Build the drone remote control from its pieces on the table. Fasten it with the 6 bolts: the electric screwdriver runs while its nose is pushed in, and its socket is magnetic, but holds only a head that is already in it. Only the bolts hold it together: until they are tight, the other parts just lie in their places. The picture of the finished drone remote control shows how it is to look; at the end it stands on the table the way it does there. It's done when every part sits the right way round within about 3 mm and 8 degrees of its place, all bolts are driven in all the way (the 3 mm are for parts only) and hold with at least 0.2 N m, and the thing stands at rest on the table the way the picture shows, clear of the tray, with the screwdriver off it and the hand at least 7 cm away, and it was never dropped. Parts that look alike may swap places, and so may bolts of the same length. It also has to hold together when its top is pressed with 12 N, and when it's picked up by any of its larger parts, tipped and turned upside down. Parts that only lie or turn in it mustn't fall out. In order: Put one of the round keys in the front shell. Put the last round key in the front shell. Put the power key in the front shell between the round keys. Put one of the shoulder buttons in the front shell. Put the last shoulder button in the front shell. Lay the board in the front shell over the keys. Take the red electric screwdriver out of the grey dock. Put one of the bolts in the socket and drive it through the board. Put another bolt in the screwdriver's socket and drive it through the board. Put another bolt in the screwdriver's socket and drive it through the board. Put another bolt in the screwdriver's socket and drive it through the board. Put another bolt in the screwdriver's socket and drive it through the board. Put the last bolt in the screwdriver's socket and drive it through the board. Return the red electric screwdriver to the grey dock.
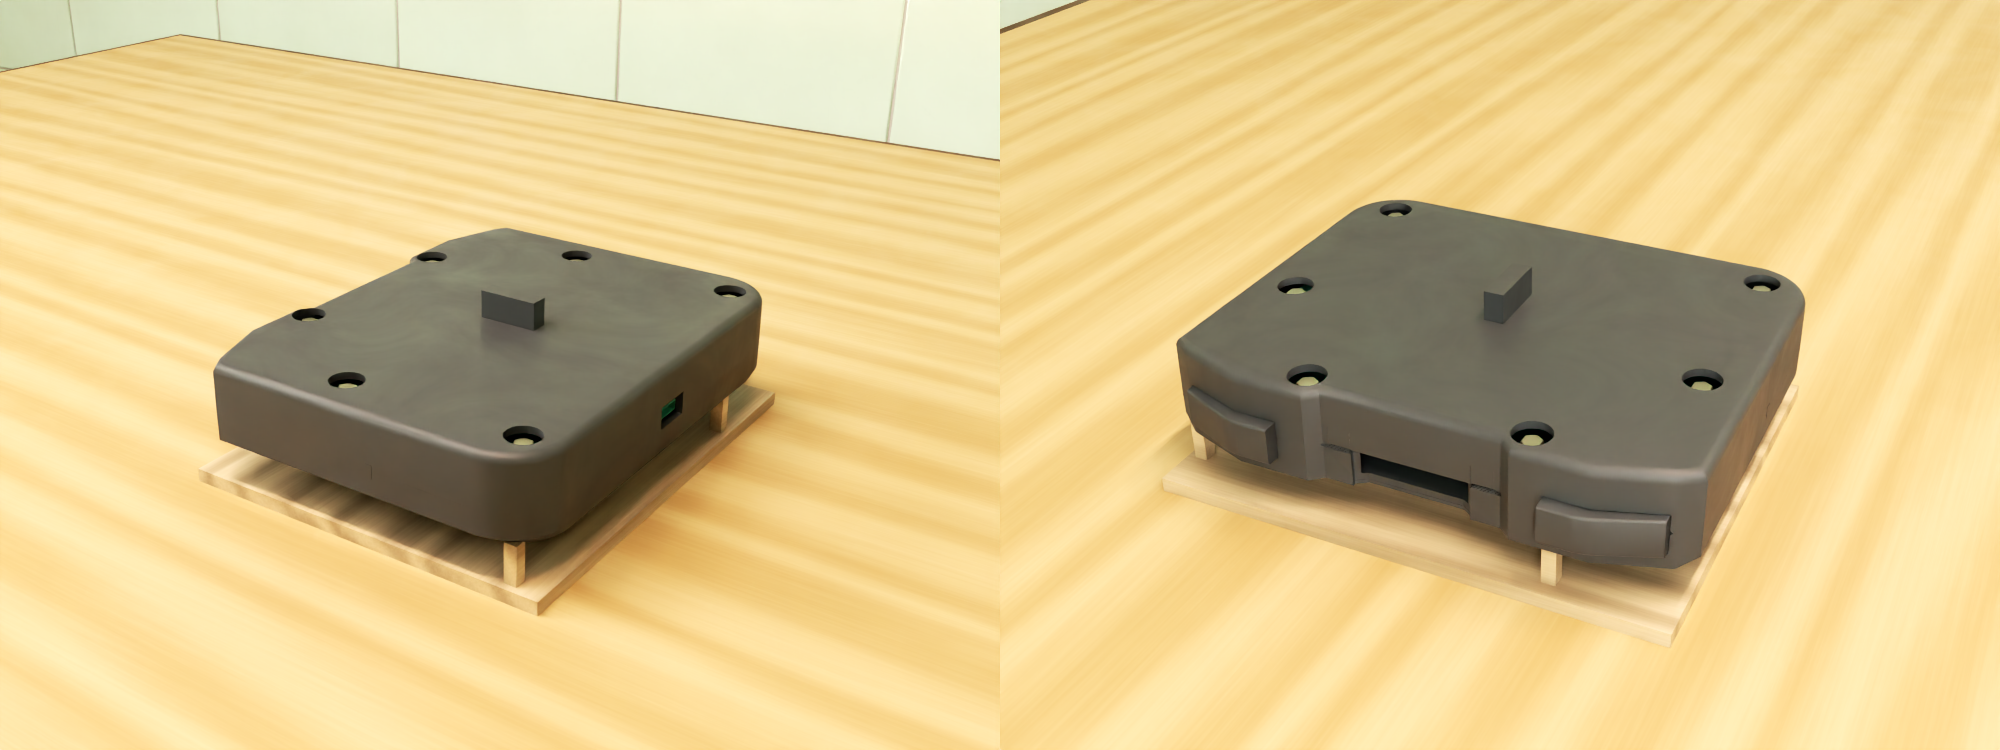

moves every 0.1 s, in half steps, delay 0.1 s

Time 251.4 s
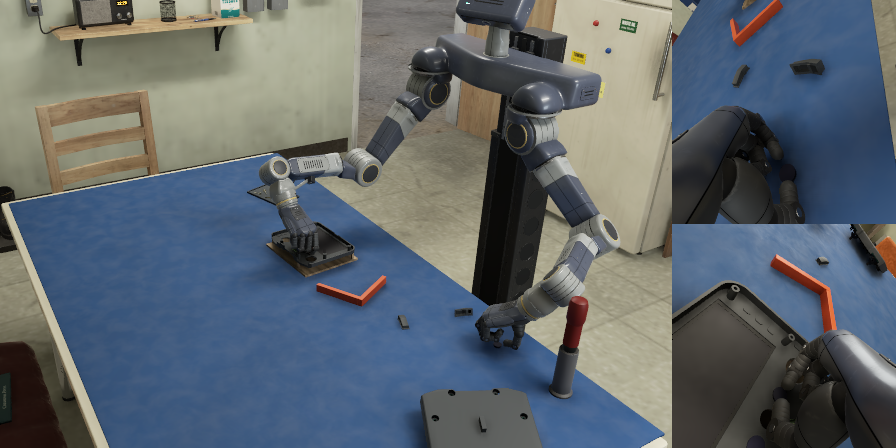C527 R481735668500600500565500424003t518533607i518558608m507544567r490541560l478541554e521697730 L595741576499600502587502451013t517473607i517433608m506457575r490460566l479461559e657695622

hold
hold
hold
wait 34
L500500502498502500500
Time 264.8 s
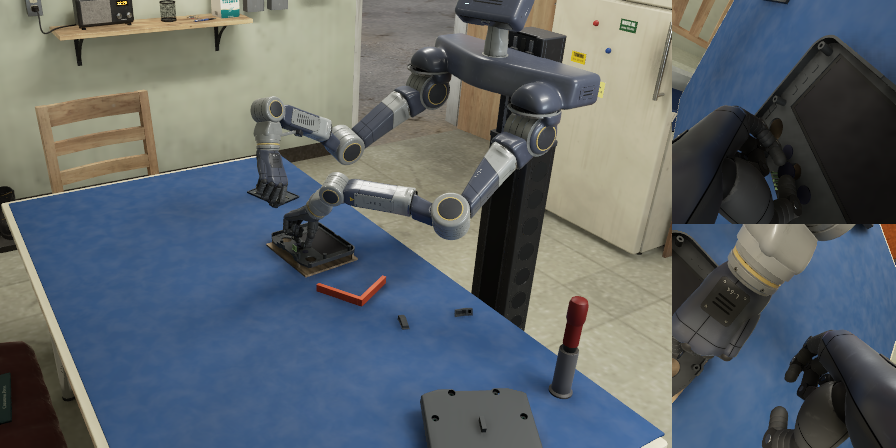C527 R456697668463593508554528421015t517525607i517568608m506544574r490540566l479539559e508678726 L477734673480597485558499418003t518467607i518441608m506457568r490459560l478460554e572685628

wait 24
Li500502499
hold
hold
Lt500498498
hold
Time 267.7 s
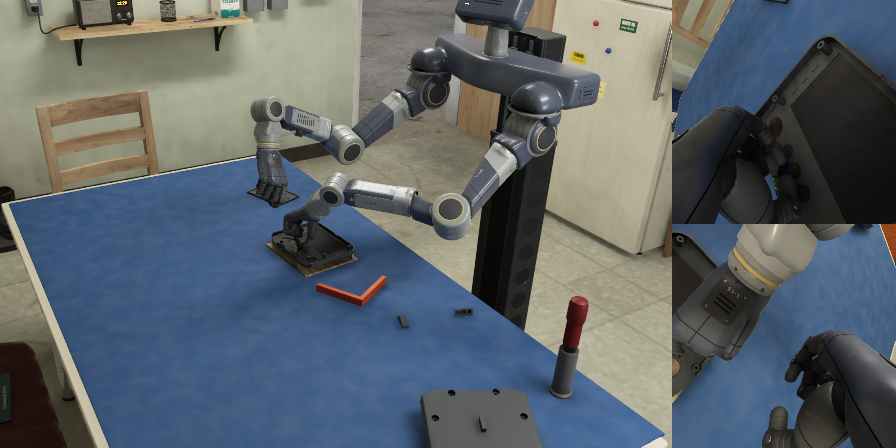C527 R456697668463593508554528421015t517525607i517568608m506544574r490540566l479539559e508678726 L478734673480597485558499418003t518467606i518441608m506457568r490459560l478460554e572686628

hold
hold
L500504502t501499499
L500508502502500500500
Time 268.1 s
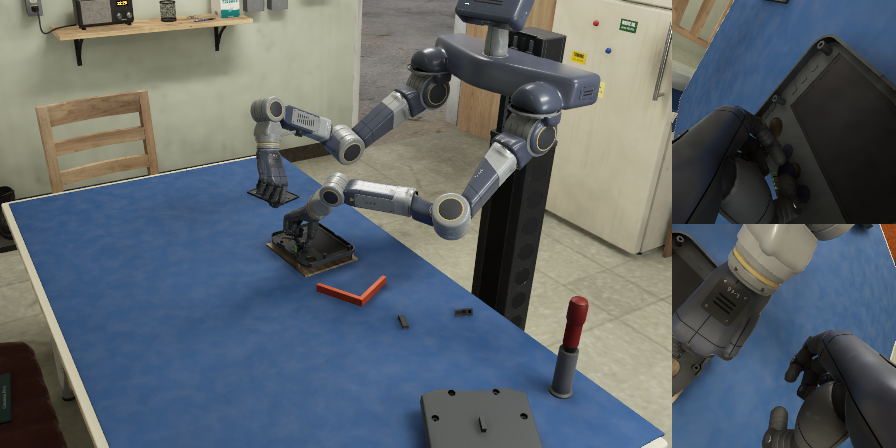C527 R456697668463593508554528421015t517525607i517568608m506544574r490540566l479539559e508678726 L477734673480597485558499418003t518467606i518441608m506457568r490459560l478460554e572686628

L500508502
L500506502
L502504502501500496500
L502502502506500491500t499499499
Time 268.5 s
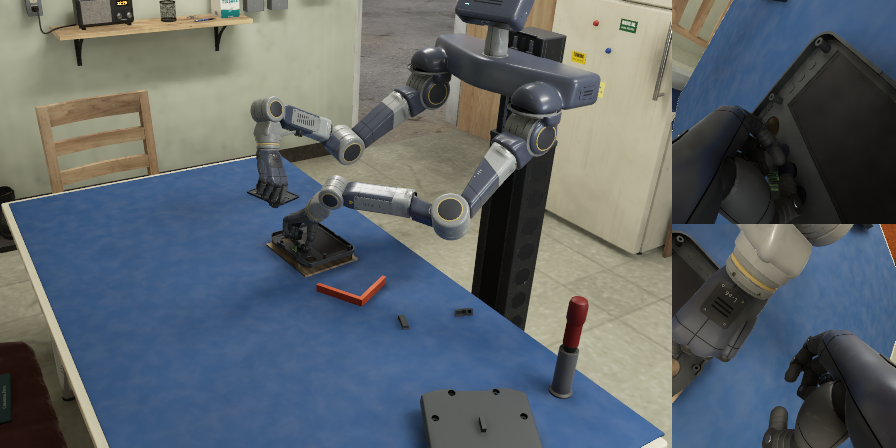C527 R456697668463593508554528421015t517525607i517568608m506544574r490540566l479539559e508678726 L477735673481597486558500418003t519467606i518441608m506457568r490459560l478460554e572686629

L500502502510500486500
L500504502513500481500
L500504500514500479500
L500506500515500481500
